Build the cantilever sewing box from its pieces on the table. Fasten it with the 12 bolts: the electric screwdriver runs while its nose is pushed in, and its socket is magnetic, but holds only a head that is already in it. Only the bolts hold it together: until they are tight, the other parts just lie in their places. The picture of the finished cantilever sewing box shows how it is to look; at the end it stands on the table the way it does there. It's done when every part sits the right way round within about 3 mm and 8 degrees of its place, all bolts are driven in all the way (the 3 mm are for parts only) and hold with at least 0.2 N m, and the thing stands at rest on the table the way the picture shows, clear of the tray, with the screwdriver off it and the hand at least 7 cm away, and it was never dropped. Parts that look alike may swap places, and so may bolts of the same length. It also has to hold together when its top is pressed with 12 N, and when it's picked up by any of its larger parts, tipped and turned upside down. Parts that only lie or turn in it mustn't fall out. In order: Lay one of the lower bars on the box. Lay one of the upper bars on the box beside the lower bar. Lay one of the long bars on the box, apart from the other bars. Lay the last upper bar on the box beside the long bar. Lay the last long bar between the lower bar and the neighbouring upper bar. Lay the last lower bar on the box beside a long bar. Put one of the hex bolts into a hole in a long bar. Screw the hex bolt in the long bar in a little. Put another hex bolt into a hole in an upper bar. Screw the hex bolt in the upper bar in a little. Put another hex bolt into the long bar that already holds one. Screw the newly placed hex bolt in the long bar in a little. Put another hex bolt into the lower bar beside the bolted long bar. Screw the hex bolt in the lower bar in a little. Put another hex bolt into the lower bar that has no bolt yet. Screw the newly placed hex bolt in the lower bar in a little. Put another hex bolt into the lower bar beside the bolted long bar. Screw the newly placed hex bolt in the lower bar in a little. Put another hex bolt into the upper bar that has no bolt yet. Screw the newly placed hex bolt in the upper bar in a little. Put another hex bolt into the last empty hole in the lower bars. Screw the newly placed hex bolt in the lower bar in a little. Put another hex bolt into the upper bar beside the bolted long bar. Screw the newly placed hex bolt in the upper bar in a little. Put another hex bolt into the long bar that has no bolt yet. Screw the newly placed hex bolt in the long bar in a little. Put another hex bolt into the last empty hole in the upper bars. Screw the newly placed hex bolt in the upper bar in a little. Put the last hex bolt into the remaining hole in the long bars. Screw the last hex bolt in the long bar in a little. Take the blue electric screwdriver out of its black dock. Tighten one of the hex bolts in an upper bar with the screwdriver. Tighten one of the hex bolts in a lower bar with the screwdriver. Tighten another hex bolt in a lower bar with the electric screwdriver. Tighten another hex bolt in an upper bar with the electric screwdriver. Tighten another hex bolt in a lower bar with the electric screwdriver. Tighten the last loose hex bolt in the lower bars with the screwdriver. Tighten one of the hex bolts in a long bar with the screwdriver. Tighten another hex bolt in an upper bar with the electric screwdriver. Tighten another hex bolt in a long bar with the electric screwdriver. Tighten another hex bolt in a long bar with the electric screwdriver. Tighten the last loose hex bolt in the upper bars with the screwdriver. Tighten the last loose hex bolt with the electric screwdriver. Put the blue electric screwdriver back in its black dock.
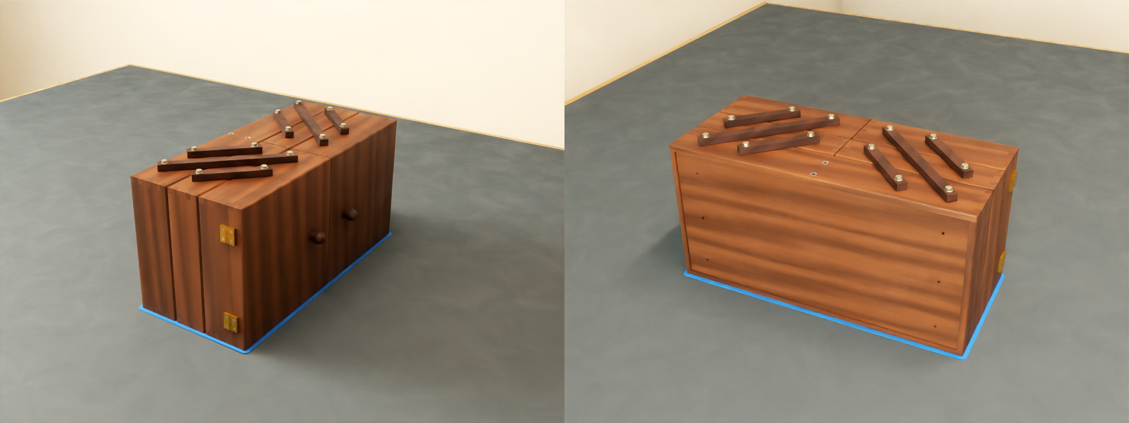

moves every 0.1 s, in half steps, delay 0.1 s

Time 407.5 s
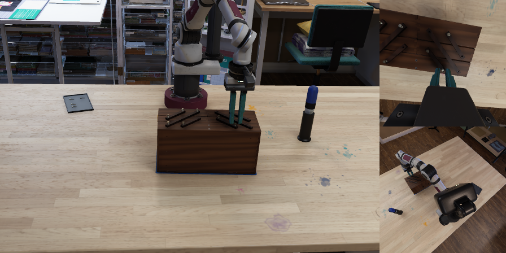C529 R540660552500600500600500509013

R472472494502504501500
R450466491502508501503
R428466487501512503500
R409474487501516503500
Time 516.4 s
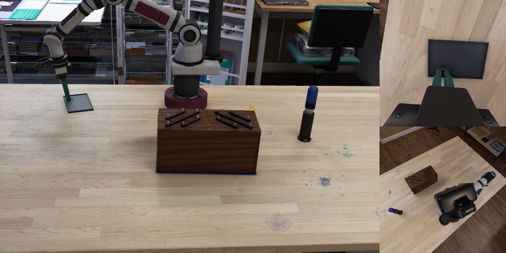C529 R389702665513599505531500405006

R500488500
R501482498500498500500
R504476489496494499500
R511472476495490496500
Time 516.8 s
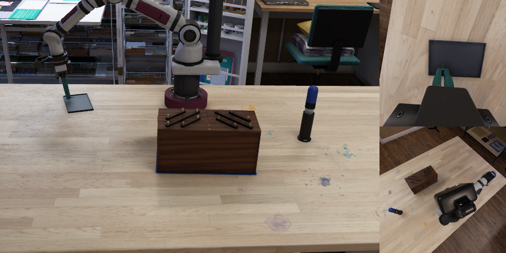C529 R389698664513599504533500406006

R524470456492482493500
R536470434487474489500
R546468419481468487500
R556466409478464486500
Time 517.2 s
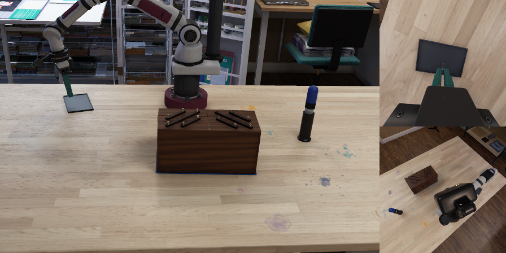C529 R396692652519598499549490413006

R561464407478462486500
R565462408476460485500
R570462412476460485500
R571462413475462487500
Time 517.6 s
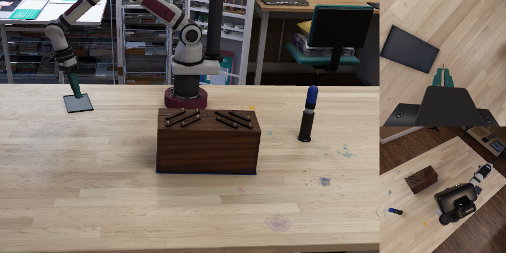C529 R410684633530595491569472433006

R575460414473462486500
R578458418473462486500
R578458424473462486500
R579458428471462485500
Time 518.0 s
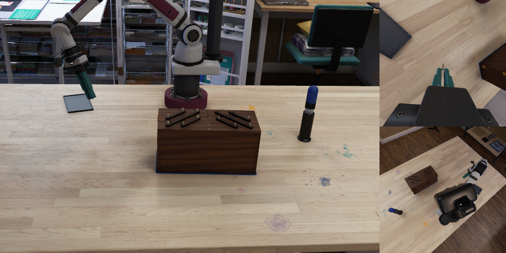C529 R426675615541590484581456461006

R582458430469462485500
R585456428469464487500
R586456431469464487500
R587456435468464489500
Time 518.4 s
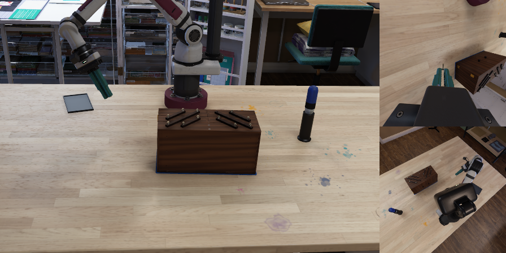C529 R442667602552583479583446490006

R590456439466464488500
R594456444464464487500
R599458448464466487500
R602460452462466487500
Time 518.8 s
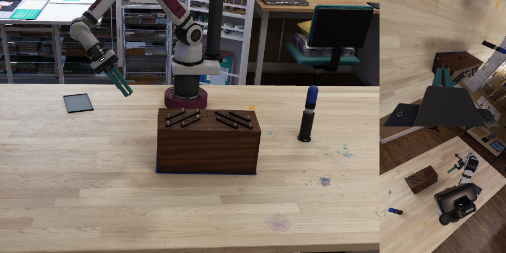C529 R464657589565572476576442530006

R603464456460466486500
R602468458460468488500
R603472460458468487500
R606476466456470486500
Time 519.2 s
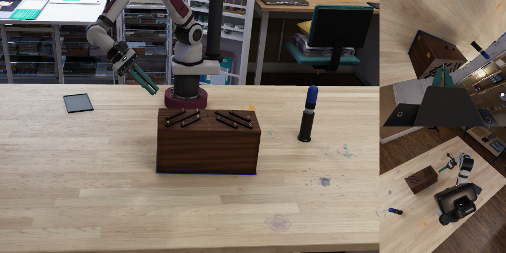C529 R486651580577559475559449562006

R610484471453472488500
R611492476452472487500
R611500480452474487500
R607508485452476487500
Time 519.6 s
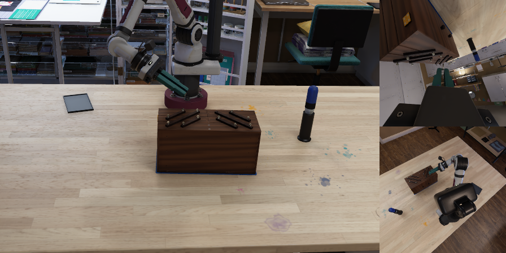C529 R510649575587543475540471587006

R597520490455480490500
R584528496460486492500
R561532501470490494500
R538530501480494497500
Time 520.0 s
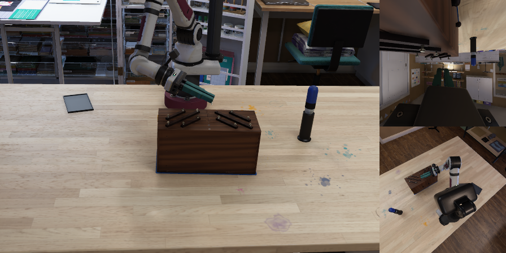C529 R527654574592530475528494596006

R517522500
R506512500
R500506500
hold
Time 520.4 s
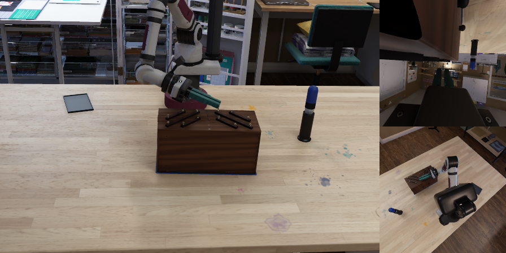C529 R530657574592528475527498596006

hold
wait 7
R497502501
R497504501
R500504500
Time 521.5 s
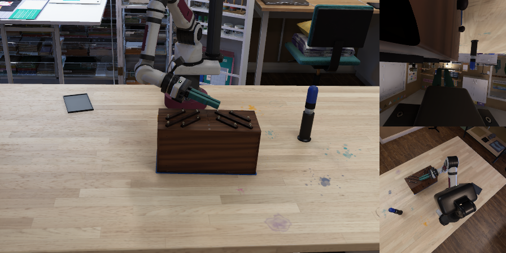C529 R529657574592529475527498596006

R500504500
R500506500
hold
hold
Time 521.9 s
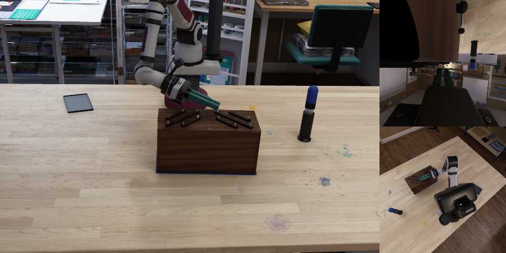C529 R529658574592529475527498596006

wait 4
R498504499
R498508499
hold
hold
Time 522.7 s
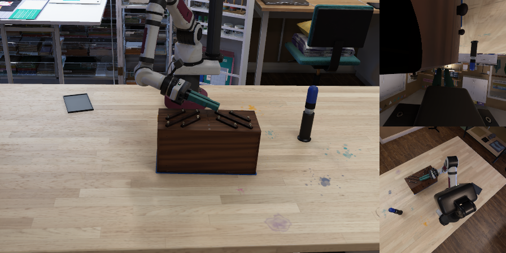C529 R529659574593528475527498596006

hold
hold
hold
hold
